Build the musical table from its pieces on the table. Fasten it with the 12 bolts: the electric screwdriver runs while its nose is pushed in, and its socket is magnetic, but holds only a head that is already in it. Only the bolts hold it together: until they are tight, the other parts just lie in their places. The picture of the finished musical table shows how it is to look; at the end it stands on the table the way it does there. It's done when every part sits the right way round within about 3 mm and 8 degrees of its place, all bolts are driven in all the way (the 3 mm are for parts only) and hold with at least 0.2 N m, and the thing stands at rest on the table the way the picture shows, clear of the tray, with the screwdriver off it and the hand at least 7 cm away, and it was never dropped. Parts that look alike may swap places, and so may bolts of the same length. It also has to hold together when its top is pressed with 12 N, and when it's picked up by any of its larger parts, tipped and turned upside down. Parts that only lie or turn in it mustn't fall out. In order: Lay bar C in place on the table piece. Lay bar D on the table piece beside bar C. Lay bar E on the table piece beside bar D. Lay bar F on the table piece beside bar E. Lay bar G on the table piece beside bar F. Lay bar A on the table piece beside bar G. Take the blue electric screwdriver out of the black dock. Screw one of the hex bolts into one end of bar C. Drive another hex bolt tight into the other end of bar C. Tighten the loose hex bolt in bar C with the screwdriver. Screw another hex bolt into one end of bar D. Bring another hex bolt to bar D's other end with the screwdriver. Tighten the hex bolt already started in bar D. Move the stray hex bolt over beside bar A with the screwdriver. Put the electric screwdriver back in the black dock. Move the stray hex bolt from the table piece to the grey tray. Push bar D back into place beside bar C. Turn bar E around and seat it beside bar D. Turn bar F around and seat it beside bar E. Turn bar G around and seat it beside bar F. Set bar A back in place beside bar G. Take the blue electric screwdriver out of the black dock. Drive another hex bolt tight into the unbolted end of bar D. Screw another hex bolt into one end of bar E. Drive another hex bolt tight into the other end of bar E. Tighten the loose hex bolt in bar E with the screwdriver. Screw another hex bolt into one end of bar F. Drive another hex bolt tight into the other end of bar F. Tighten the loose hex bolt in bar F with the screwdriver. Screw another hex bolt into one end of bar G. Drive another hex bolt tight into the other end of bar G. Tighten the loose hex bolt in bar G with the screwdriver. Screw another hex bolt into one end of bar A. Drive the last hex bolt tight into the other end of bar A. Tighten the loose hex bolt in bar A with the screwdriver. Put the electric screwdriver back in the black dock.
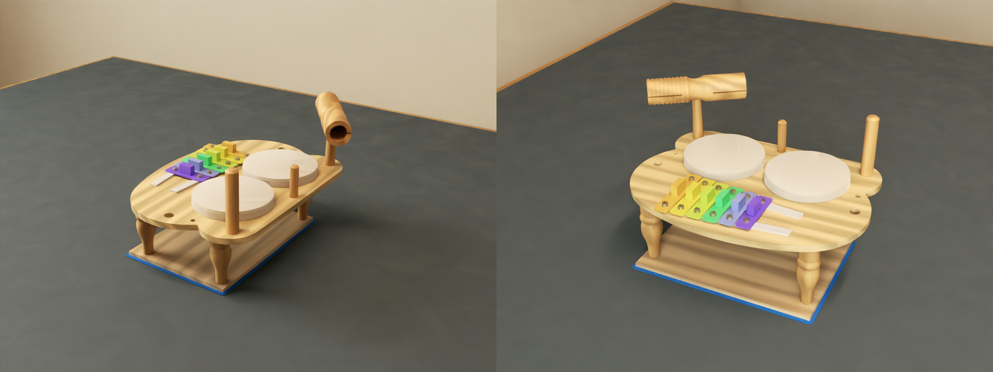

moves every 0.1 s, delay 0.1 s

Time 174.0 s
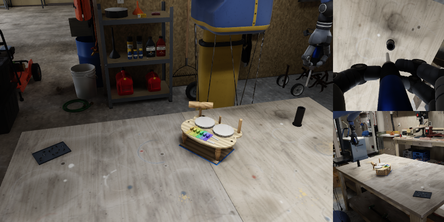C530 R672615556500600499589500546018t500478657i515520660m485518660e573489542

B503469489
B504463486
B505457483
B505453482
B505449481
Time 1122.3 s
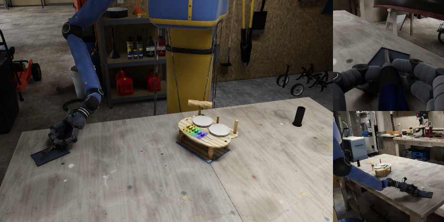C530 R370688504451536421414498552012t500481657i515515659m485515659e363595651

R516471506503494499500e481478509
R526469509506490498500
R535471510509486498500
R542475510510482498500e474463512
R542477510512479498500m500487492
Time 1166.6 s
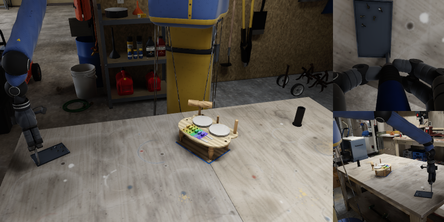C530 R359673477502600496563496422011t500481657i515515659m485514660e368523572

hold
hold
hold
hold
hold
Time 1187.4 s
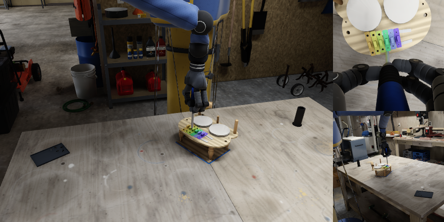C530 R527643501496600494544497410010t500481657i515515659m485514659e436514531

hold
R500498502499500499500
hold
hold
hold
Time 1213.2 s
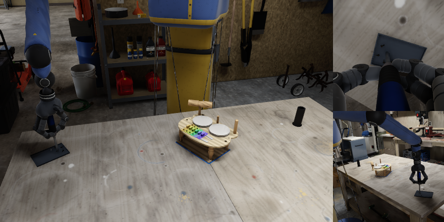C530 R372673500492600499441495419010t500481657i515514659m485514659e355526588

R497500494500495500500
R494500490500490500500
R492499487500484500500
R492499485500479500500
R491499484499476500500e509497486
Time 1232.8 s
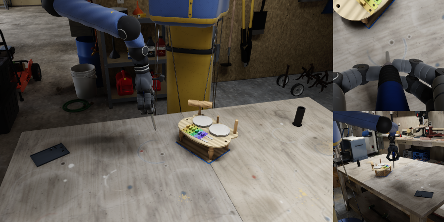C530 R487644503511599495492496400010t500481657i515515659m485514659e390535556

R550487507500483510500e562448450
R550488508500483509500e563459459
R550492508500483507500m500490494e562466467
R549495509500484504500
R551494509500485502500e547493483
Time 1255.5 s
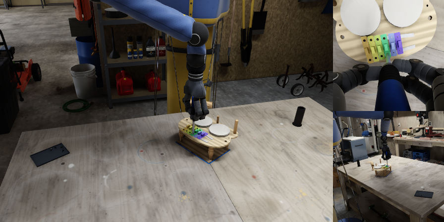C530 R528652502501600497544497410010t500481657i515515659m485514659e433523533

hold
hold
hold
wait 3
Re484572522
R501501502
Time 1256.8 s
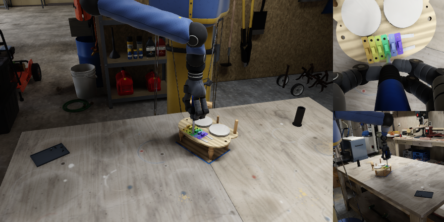C530 R528652502501600497544496410011t500481657i515515659m485514659e430536537

R500497502e503487496
R500496501e503487496
R500495501e503486496
R500494501e504485496
R500494501
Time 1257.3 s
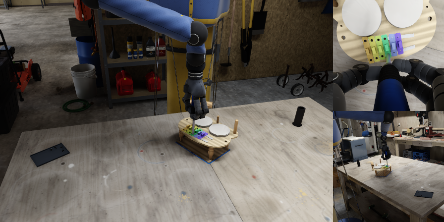C530 R528651503501600497544496410011t500481657i515515659m485514659e430529535

hold
hold
hold
hold
hold
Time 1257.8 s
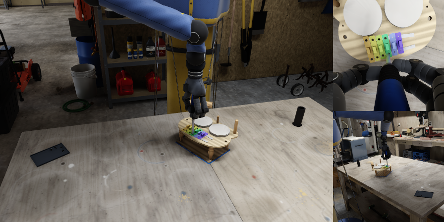C530 R528650503501600497544497410011t500481657i515515659m485514659e431527534

hold
hold
hold
hold
hold
hold
hold
hold
hold
hold
hold
hold
hold
Rm500492498
hold
hold
Rm500492497
Rt500516489
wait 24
R501496501m500493498
R499486501e496490499
R492478501
R477480501500501500500
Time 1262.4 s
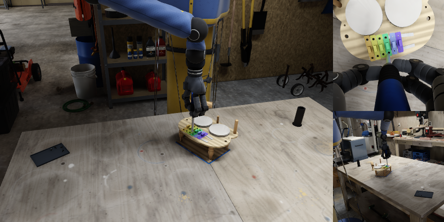C530 R527647503501600497544497410011t500481657i515515659m485514660e430525534

R463487501500503500500
R454496499501503500500e460494514
R449503498501503500500
R449506499500504500500
R451505500500505500500e461500520
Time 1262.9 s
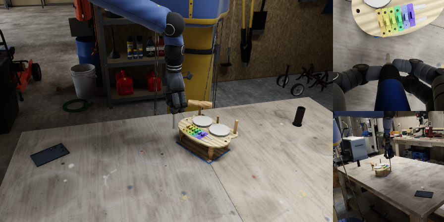C530 R504644502501600497539497408011t500481657i515515659m485514660e412520540

R450504502500505500500
R450503503500504500500
R450504503500505500500e464499523
R451503502500505501500
R451503502500505501500
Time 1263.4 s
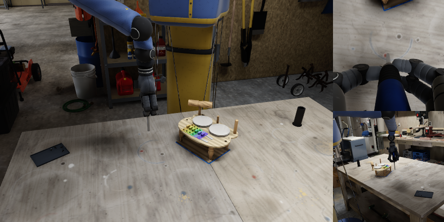C530 R476647503501600497531497405011t500481657i515515659m485514660e390520552

R449505502500506500500e466500527
R450505503500506500500
R450504504500506500500e471499527
R449504503500506500500
R450503501500506500500
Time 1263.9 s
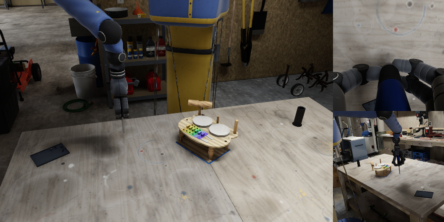C530 R447651504501600497520497402011t500481657i515515659m485514660e372519567

R450505501500506500500e478499524
R450506500500506500500
R452506499500505501500
R453505500500505501500e484501520
R452504500500506500500
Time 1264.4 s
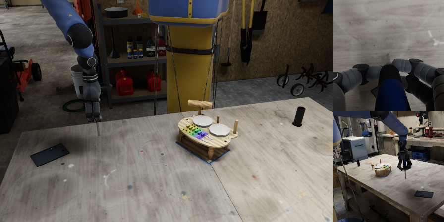C530 R419655504500600498510498400011t500481657i515515659m485514660e360519580

R451503500499506500500e486500520
R451503500499505500500
R449503500500504500500
R450504502500504501500e491501514
R451504502499505501500
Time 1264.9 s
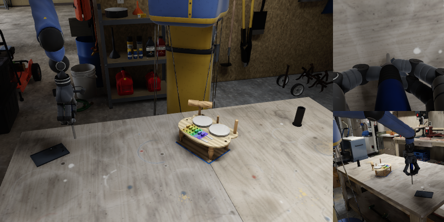C530 R391658504501600498500498400011t500481657i515515659m485514660e352519591

R451504501499504501500
R452504501500503500500e496503508
R459504500500503500500
R466505500
R479509502499501501500
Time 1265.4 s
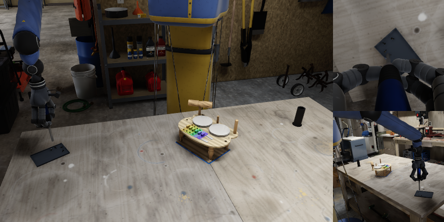C530 R365662504501600498493498400011t500481657i515515659m485514660e348519598

R490510503
R497506502500501501500
hold
hold
hold
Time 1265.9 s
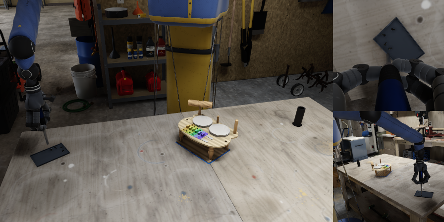C530 R360666504500600498492498400011t500481657i515515659m485514660e348522599

hold
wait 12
R502498501
R504499501
R505501500
R505502499
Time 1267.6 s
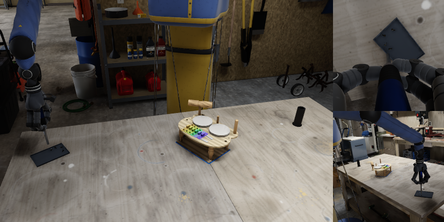C530 R361667504500600497492497400011t500481657i515515659m485514660e348522598

R504501499e505502492
R504501499
R504501499
R503501500
R503501501
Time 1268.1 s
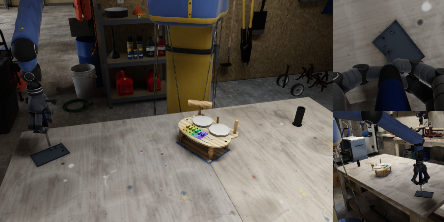C530 R362669503500600498492498400011t500481657i515515659m485514660e350523596

R503501501
R502500501
R501500501
R501500501
R501500500
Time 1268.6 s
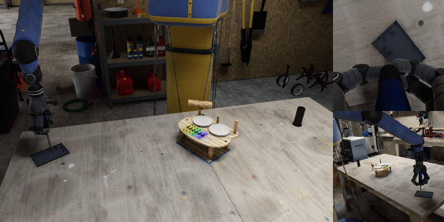C530 R363671503500600498492498400011t500481657i515515659m485514660e350524596

R501499500
R501499501
R501499501
R500500501
hold
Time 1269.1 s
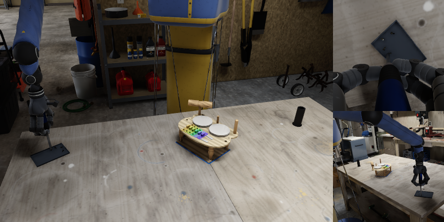C530 R363672503500600498492498400011t500481657i515515659m485514660e351525596

R501497501
R501496501
hold
hold
hold
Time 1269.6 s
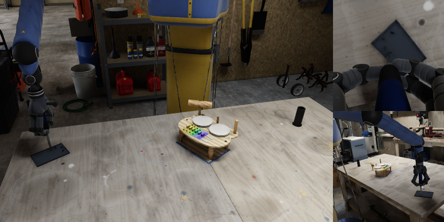C530 R363672503500600497492497400011t500481657i515515659m485514660e350525596

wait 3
R502497501
R502497500
R501498500
R501499501
R501500501
R502499501
R502497501
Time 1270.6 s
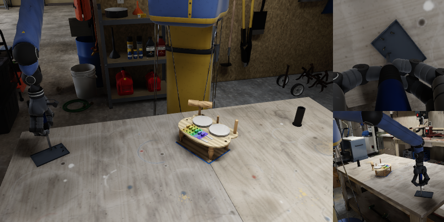C530 R363672503500600497492497400011t500481657i515515659m485514660e351525596

R501496501
hold
hold
hold
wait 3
R501495499
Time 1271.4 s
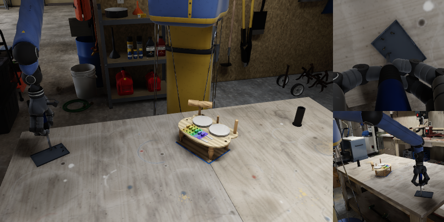C530 R363672503500600497492497400011t500481657i515515659m485514660e350525596

R500491497
R499490494
R499491492
R500494493
R501496497
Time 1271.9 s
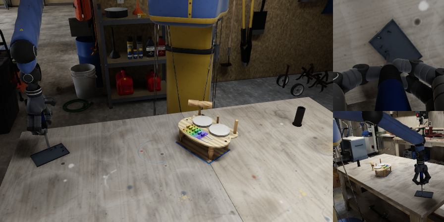C530 R362669500500600497492497400011t500481657i515515659m485514660e351524594

hold
R501497502499499500500
hold
R501498501500500500500
hold
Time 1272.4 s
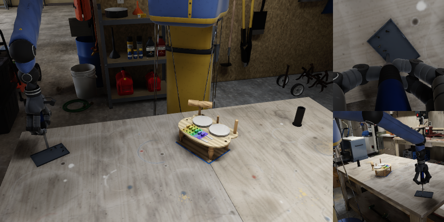C530 R362669500500600497493497400011t500481657i515515659m485514660e351523595

hold
hold
hold
R502499501
R502501501
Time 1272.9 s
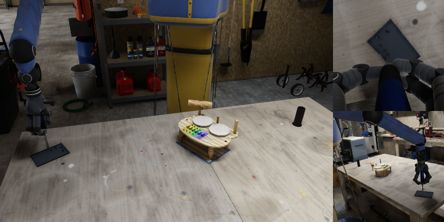C530 R362669500500600497492497400011t500481657i515515659m485514660e351524594

R502502501
R501501501
hold
R501498501
R501498501
R501499501
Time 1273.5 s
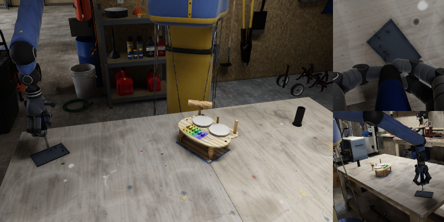C530 R362671500500600497492497400011t500481657i515515659m485514660e352525594

R501499500
R501499500
R501499501
R501499501
R501500501
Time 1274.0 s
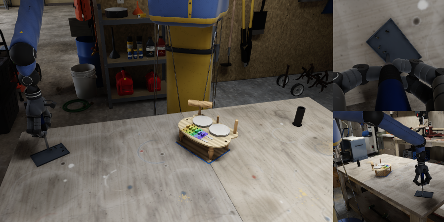C530 R362672500500600497492497400011t500481657i515515659m485514660e352525594

hold
R502499501
R502499501
hold
R501499501
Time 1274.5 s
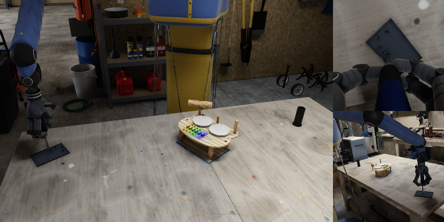C530 R362673500500600497492497400011t500481657i515515659m485514660e352526594

R501499501
R502499501m500492497
R502499501
R502499501
R501499501
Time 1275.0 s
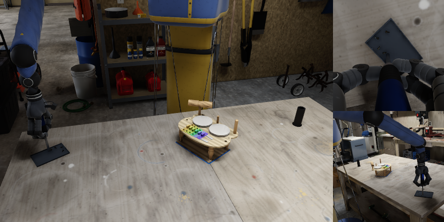C530 R362674500500600497492497400011t500481657i515515659m485514660e352527593

hold
R502498501
R501497501
R501496501
hold
hold
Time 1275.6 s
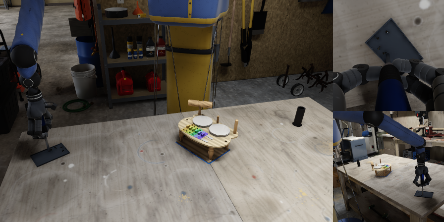C530 R362674500500600497492497400011t500481657i515515659m485514660e352527593

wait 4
R501495501
R501491501
R501491501
R501494501
hold
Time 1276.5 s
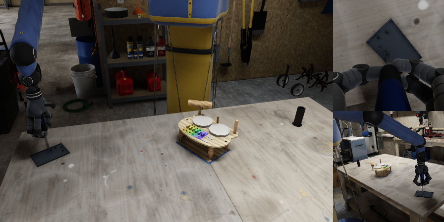C530 R362672500500600497492497400011t500481657i515515659m485514660e352526594

hold
hold
hold
R502497504
R504497509
R505497512
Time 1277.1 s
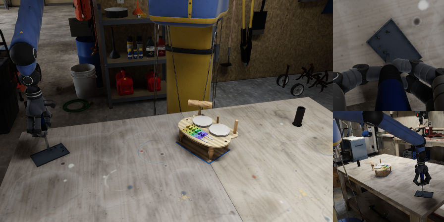C530 R362672500500600497492497400011t500481657i515515659m485514660e351525595

R506498514
R505496512
R504491508
R503490504
hold
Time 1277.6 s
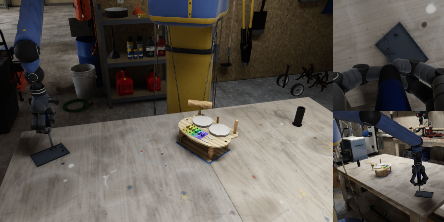C530 R364670506500600497492497400011t500481657i515515659m485514660e348525600

R501497501
hold
hold
hold
hold
R500492500
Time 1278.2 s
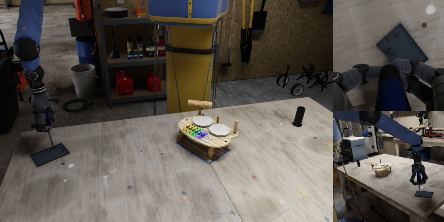C530 R364669506500600497492497400011t500481657i515515659m485514660e348524600

R497482498
R493481496
R491491494e503497493
R492501495
hold
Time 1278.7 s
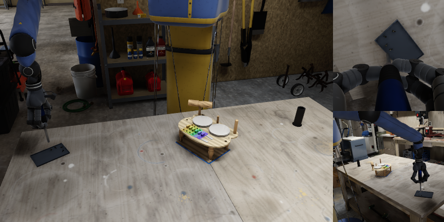C530 R361665505500600497492497400011t500481657i515515659m485514660e348521600

hold
hold
R501497501
hold
hold
